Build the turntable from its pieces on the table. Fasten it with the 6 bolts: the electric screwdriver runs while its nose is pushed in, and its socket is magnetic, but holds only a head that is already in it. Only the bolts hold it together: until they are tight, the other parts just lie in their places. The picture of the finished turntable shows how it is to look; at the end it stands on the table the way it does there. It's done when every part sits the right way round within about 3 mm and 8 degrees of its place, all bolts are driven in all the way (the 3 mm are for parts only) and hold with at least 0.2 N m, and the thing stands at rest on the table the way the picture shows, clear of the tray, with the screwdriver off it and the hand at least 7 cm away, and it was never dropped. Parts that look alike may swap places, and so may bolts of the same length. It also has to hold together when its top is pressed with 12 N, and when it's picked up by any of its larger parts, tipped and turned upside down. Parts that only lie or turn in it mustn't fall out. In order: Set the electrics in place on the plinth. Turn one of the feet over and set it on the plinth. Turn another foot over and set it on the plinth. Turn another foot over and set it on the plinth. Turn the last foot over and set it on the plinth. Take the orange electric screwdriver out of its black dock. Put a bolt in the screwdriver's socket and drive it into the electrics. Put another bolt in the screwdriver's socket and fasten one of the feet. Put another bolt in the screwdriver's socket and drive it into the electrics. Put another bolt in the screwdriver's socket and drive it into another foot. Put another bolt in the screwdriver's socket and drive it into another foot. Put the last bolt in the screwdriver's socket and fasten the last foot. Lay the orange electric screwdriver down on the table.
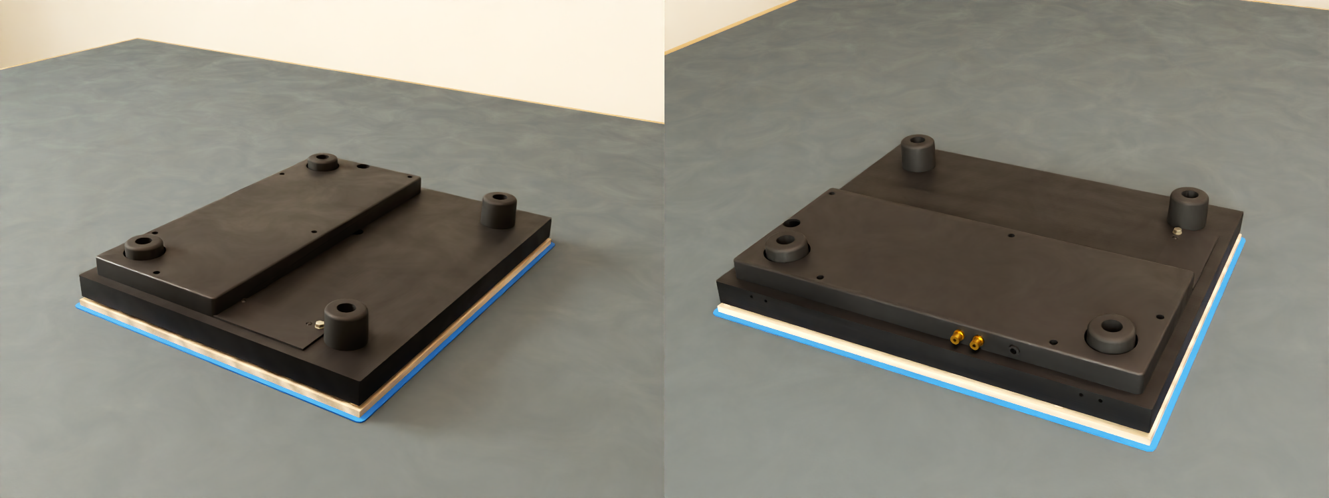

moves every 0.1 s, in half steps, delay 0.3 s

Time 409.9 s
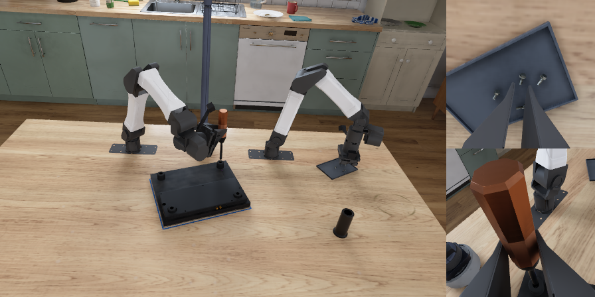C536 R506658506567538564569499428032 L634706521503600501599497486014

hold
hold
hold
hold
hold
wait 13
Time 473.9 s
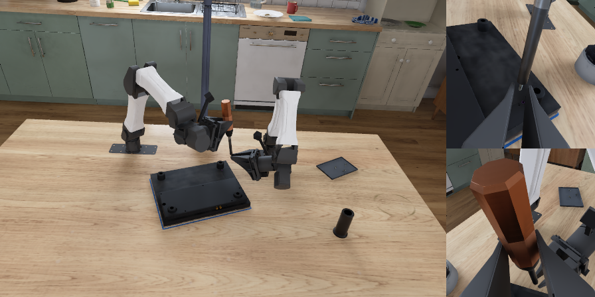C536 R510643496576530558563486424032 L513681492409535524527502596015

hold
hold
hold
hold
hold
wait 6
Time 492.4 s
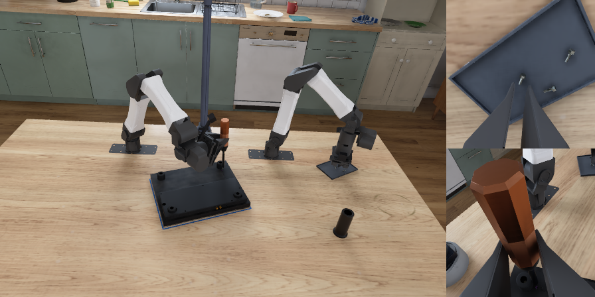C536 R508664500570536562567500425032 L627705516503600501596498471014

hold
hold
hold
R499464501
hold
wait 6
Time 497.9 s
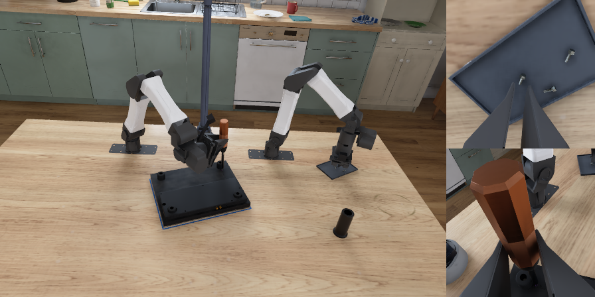C536 R508665501569536563567499426032 L627705516503600501596498471014

hold
hold
hold
hold
hold
hold
hold
hold
hold
hold
hold
R501474501
R503470506504498490500
R503472503
R503476503504498490500
R502480504
R503480503
R503482503
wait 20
R502480504
R503470506504498490500
R505458507
R501456501502500489500
R496458496 L499502501
R496464499502500489500
R499468499
R501470499
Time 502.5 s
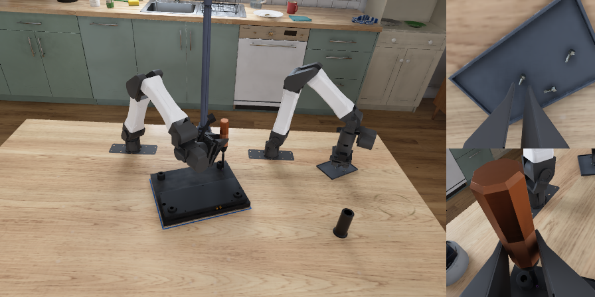C536 R508665500570536562567500426032 L627705516503600501596498471014

R501470501
R499472501
R499474499
hold
hold
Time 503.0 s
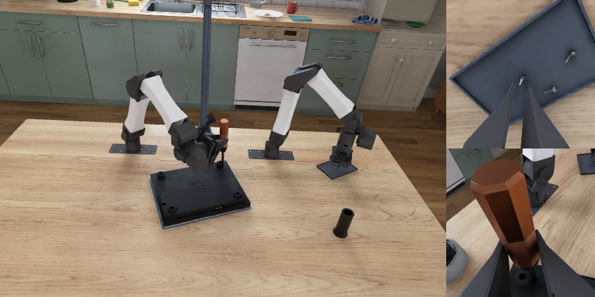C536 R508665500570536562567499425032 L626705516503600501596498471014

R499474501
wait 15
R502474504
R502472507505498491500
R502476504
R502478504505498488500
hold
hold
hold
hold
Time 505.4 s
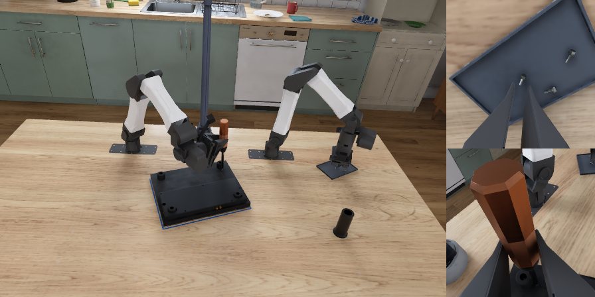C536 R508665500570536562567500426032 L626705516503600501596498471014

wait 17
R502472504
R502470504
R503474503
R503478503
R503480503502498489500
R503482503
hold
hold
hold
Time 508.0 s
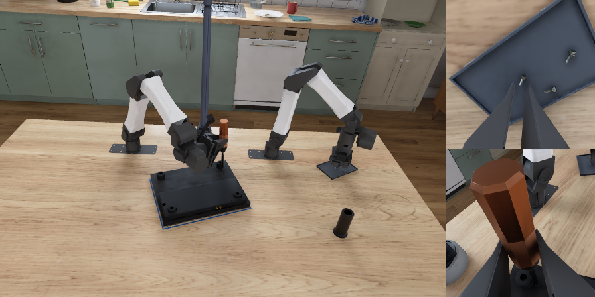C536 R508665500570536562567499426032 L626705516503600501596498471014

hold
hold
hold
hold
hold
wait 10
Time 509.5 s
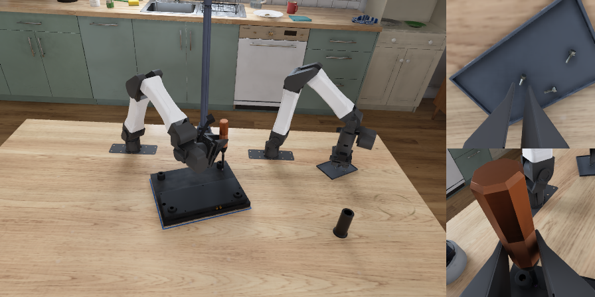C536 R508665500570535562567499426032 L626705516503600501596498471014

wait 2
R502480504
R503468506
R504456504
R500454503504500490500
R494460497502502489500
R497468500
R500470500
R500470500
R499472501
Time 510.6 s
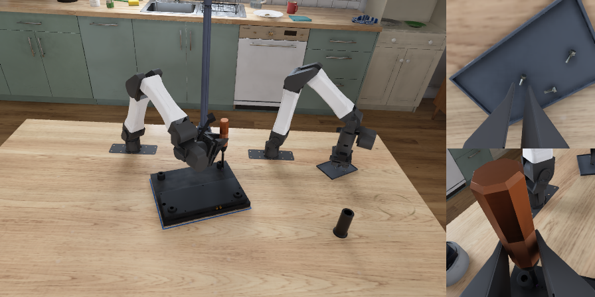C536 R508664500570536562566500425032 L626705516503600501596498471014

R500474503
R500474503505498488500
hold
hold
hold
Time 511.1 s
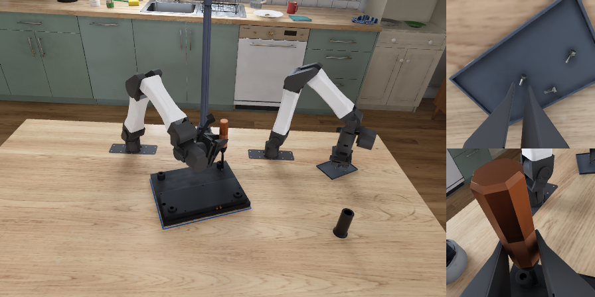C536 R508665500570537561566499425032 L626705516503600501596498471014

R500470500
hold
hold
hold
hold
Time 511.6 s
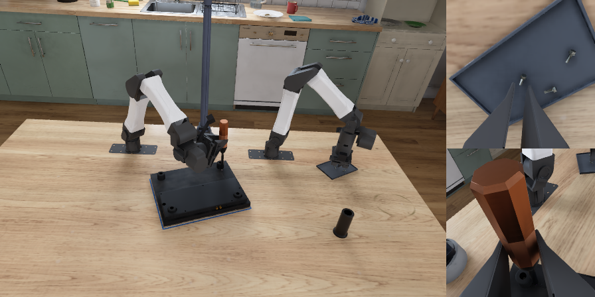C536 R508666500570537561566499425032 L626705516503600501596498471014

R501468501
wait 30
R502468504505498488500
R503470506
R503472503505498488500
R503478503504498490500
R503488503503498494500
R500498503501498499500
R499518501499500504500
R499540499496500513500
R494562497494500521500
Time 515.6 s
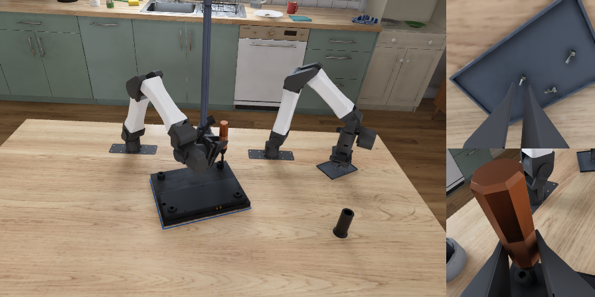C536 R508667500569537562567500426032 L626705516503600501596498471014

R493580499490500529500
R491596498489502536500
R487606493489504539500
R484604494487502537500
R484604496
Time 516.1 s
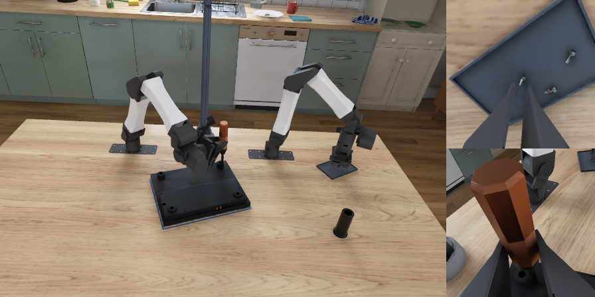C536 R508669501568538562567500426032 L626705516503600501596498471014

hold
hold
hold
R486602495
R486598495
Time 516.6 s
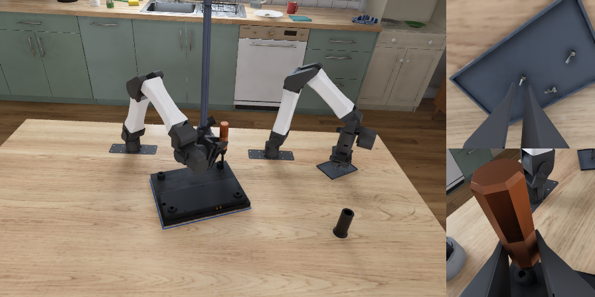C536 R508669500568539562567500426032 L626705516503600501596498471014

R486598495
R486600495
R486602492
R484604494
hold
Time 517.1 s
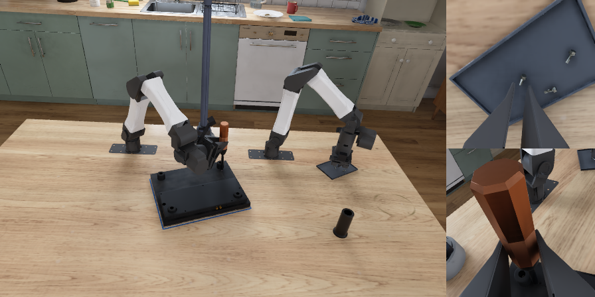C536 R508669501568539562567500426032 L626705516503600501596498471014

hold
hold
hold
hold
hold
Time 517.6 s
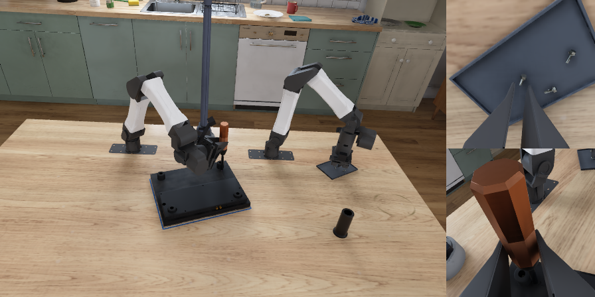C536 R508669500568539562567500426032 L626705516503600501596498471014

L500504500501504499500
R486604495486502539500 L499506499501510499500
L499508499500512500500
R484606494 L500508497499512499500
L501508499
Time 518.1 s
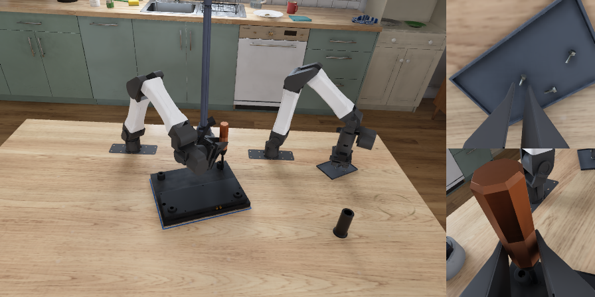C536 R508669500568539562567500426032 L627706516503600502595498470014

R483606495 L500510500500504500500
R483608495 L500508497
L499508499
hold
hold
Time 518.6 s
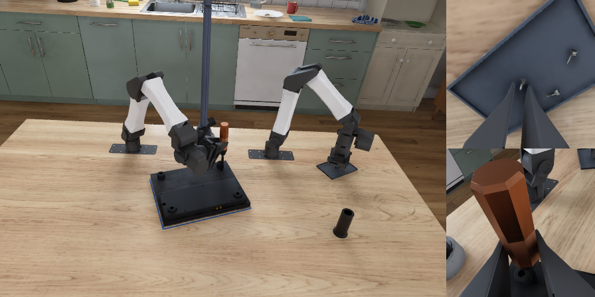C536 R508670501568539562567500426032 L627708516503600501593497464014

L497504497501500501487
L499504499
R484608496
hold
hold
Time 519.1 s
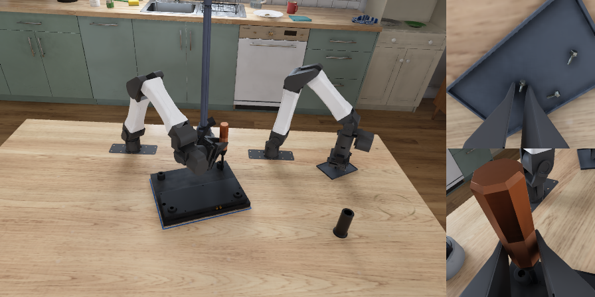C536 R508670501568539562567500426032 L626709516503600501593497464009

hold
hold
R484608496
hold
hold
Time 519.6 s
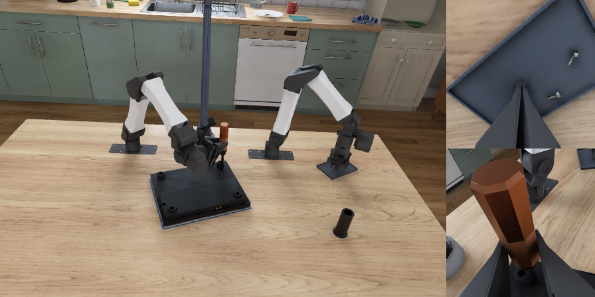C536 R508670501568539562567500426032 L626709516503600502593498464002

hold
hold
R483610495
hold
R486608498487500540500
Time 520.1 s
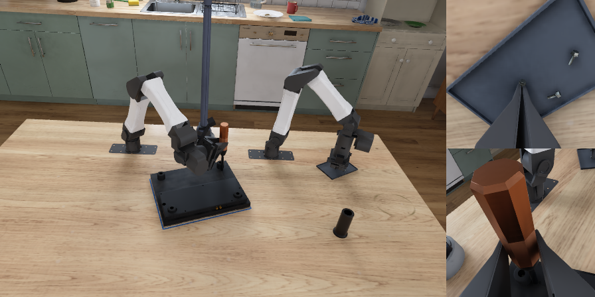C536 R508670500569539562567500426032 L626709516503600502593498464002

hold
hold
hold
hold
hold
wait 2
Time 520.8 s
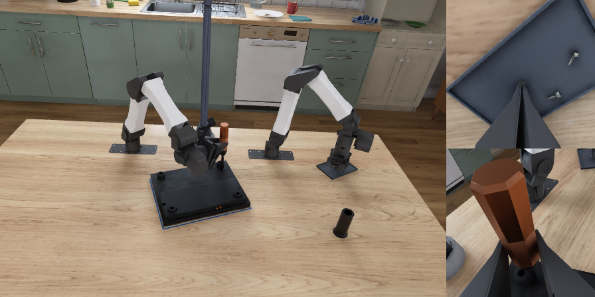C536 R508670501568539562567501426032 L626709516503600502593498464002

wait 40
R484604496487500537500 L500498500
R488574495490502526500 L501482499
R494536495493502513500 L498462496500500500500
R497510497497500506500 L471462487500490506500
R500492500499500499500 L437478477502480515500
R503476500500500494500 L405496473507474525500
R503458503502498489500 L391506476511468529500
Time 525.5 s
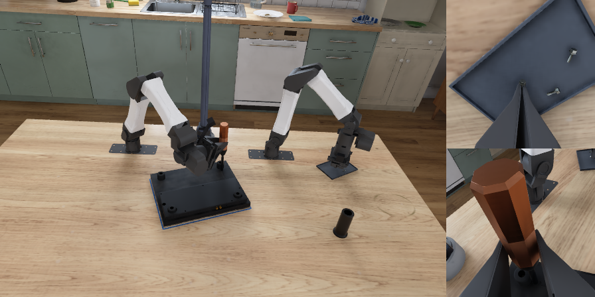C536 R507669500569537562566500425032 L626706516502600502593499464002

R501452501504498487500 L386508479514466529500
R501448499504500487500 L383506482518464528500
R503446503 L386502485522464526500
R500442503 L386500485525464526500
R499438501504502487500 L386500482528462526500
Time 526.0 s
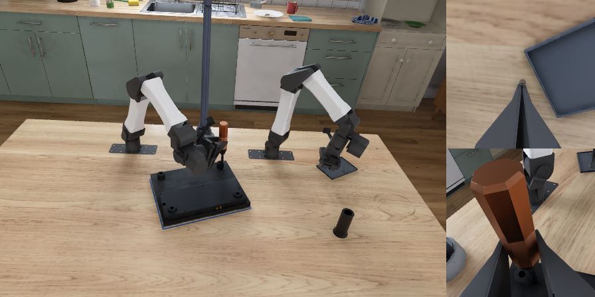C536 R507667500570536562567500425032 L604704510482598506597519487002

R499440504 L387498478528462526500
R499442504502500486500 L389496476529462524500
R500448506 L389492476533462523500
R502438507 L389484479538464521500
R503422508504496484500 L390474483540464521500
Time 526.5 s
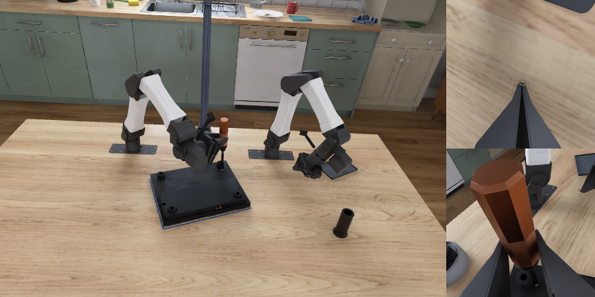C536 R508663499571536561565500424032 L576704505457589516589539524002

R508400512502494477500 L390466486542462522500
R511388515502494469500 L392464485545462522500
R503392511500496467500 L396462480548464522500
R494404503499498472500 L400460476548464522500
R494420497499498475500 L413462477546466521500
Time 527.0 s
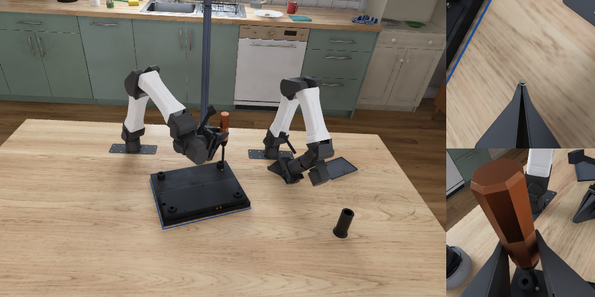C536 R509656500570536561566498425032 L549699499435573523567540563002

R498434493499498477500 L424466479546470521500
R498444490499498480500 L437472483542476517500
R497452489499498480500 L447476487536482514500
R497458492501498482500 L459478489527486512500
R497462494 L467480494519490509500
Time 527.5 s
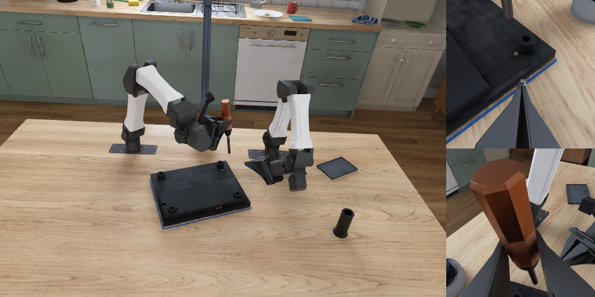C536 R510645499575531559565488425032 L525690493416549525538519591002

L476486500512496505500
R496460502 L480488504
L486490503
L489492503
hold
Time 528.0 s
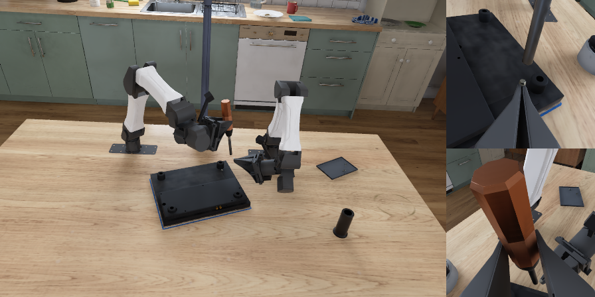C536 R510644496576531557563485424032 L516685491410536525527501596002

hold
L499498501
hold
hold
hold
hold
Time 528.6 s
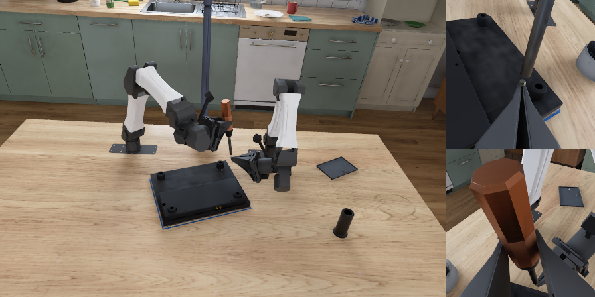C536 R510644496576531557563485424032 L513684492410535525527501596002

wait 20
L497496500
L496490502
L496486502
L497488500
R494470503502498489500 L497486497500498503500
R499488499501500496500 L495478493502496507500
R500500497500502500500 L495474493505494510500
L495472493
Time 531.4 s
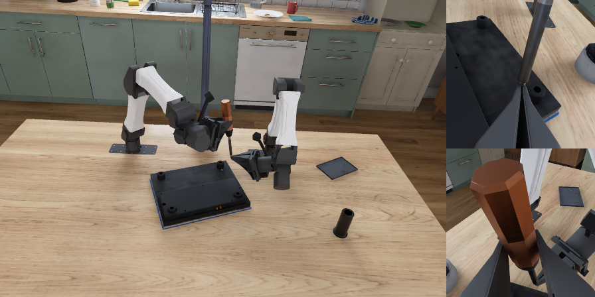C536 R510644496576531557563485424032 L513682492410536525527501596002

R498500496
hold
hold
hold
hold
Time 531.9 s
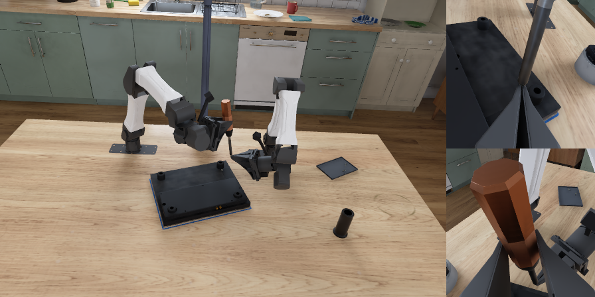C536 R510644496576531557563485424032 L513682492410535525527500596002

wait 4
R501514493497502503500 L494466492505492513500
R504534490496504510500 L492456488506490517500
R504552487494506519500 L491444483509486522500
R503572481493508526500 L488434481511484526500
R505578480493508529500 L489430479512482528500
hold
R505562483495508523500 L491440483510486525500
R504542487498506514500 L492454488508490518500
R502524489497504506500 L494464489506492514500
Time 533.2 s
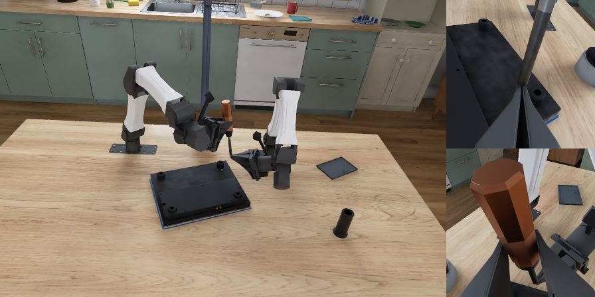C536 R510645496576533557563486424032 L513681491409534524525500597001

R500506494497502500500 L494474492505494510500
R500500497497500497500 L495476493503494508500
R500500497 L495476493
R500500497499500499500
hold
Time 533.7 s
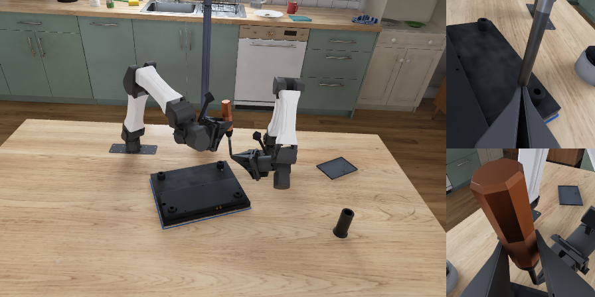C536 R510644496576531557563486424032 L513681492410535525526500596002

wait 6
L496478496
R499484499501500493500 L497486497502498507500
R494466503502496486500 L497496500500500503514
R495460506502496483500 L499500499500500500513
R495460506
R493460505502496486500 L499498501
hold
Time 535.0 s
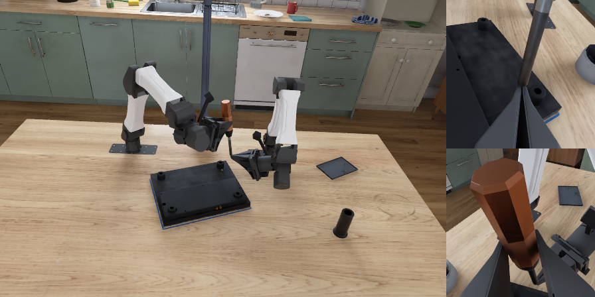C536 R510644496576530557563485424032 L513682492410535525527501596006

hold
hold
hold
hold
hold
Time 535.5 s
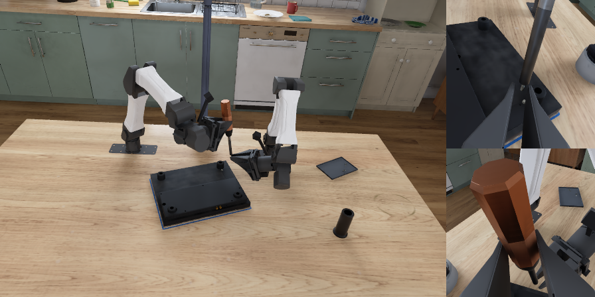C536 R510644496576530557563485424032 L513682491410536525527501596015

hold
hold
hold
hold
hold
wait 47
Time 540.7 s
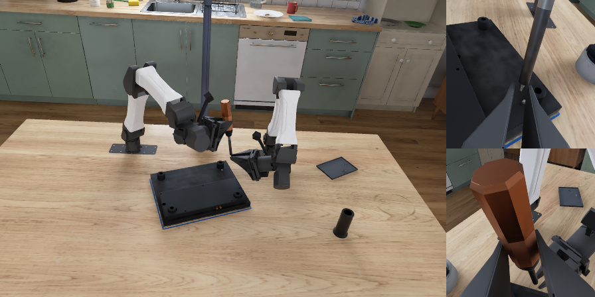C536 R510644496576530557563485424032 L513682492410536525527501596015

hold
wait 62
R492458506 L504498498
R482448502502500486500 L517498494
R463444496504506487500 L532502492497500497500
R433452487507514490500 L552510494490506493500
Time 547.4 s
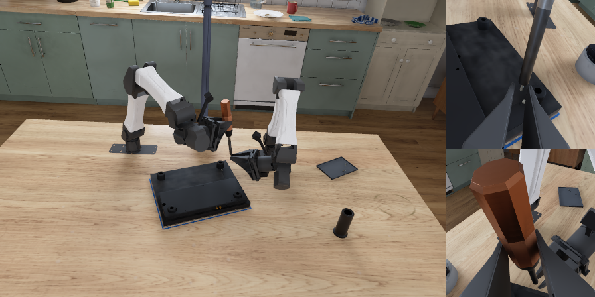C536 R510644496576530557563485424032 L513682492410536525527501596015

R410468482508520494500 L568520506478514488500
R399478480508526494500 L583530519470522483500
R399484480507530493500 L590536532464530480500
R396486480507532493500 L598536536462534479500
R396490480505536494500 L603534538461538480500
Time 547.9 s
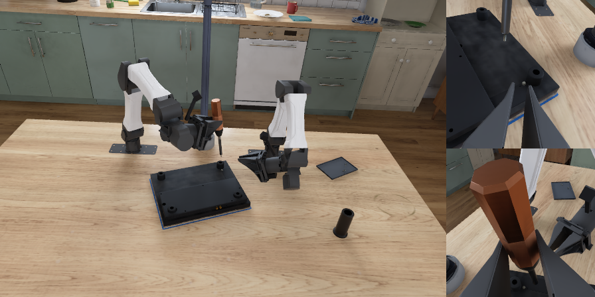C536 R499642492581531549555489417032 L523684491413541525531508595015

R397492484504540493500 L606530538462538482500
R401494490504540493500 L606528533465536482500
R405496491502542491500 L609526527465536482500
R413496491502542491500 L613524525464536483503
R429494494501538490500 L614520524465536482500
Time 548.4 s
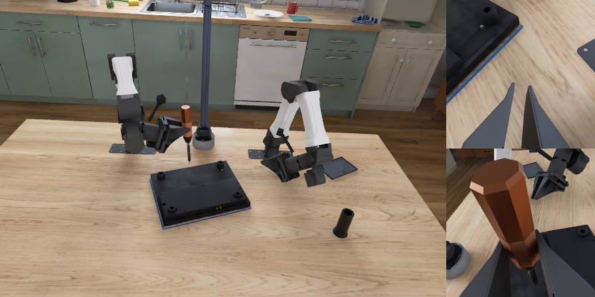C536 R473648485590535524527496404032 L547692500430564531560528575015

R447492495498528490500 L613516525469534480497
R467492494497520489500 L611512527472534480500
R481494494495512487500 L612510529475536480500
R493494496 L613506531475536477500
R498492496495504487500 L613504528475536477500
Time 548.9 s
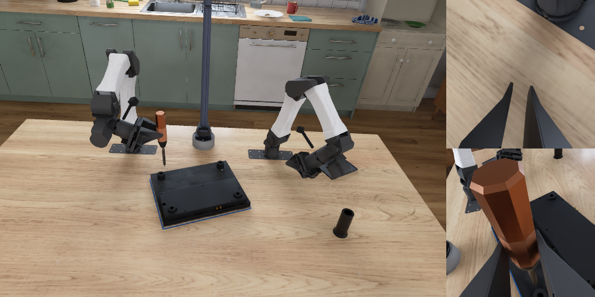C536 R452654484592539496495501400032 L575698506451583528583534543013

R501488496 L613506525475534480500
R503482497 L614508521474534481500
R503478497 L614506521475536480500
L611504521477536481500
L607502523479534481500
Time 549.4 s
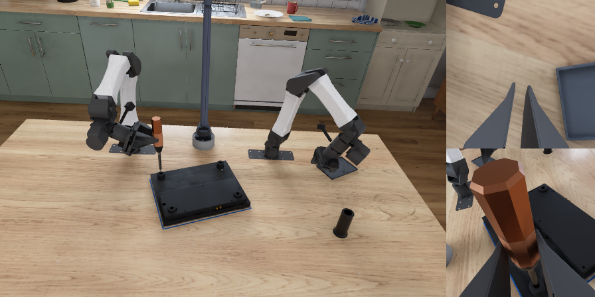C536 R450659483592539491490501400032 L602700513475595520597524509013

L597500522482530481500
L580500522488524483500
L562502519492518488500
L540506515495514490500
L526510510497510494500
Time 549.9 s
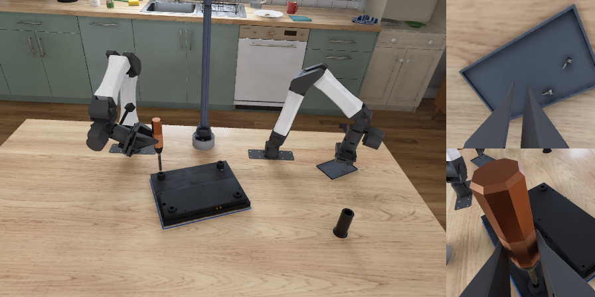C536 R450659483592539491490501400032 L629702519495600506597506476013

L513516507
L504518501
L500516500
L500512503
hold
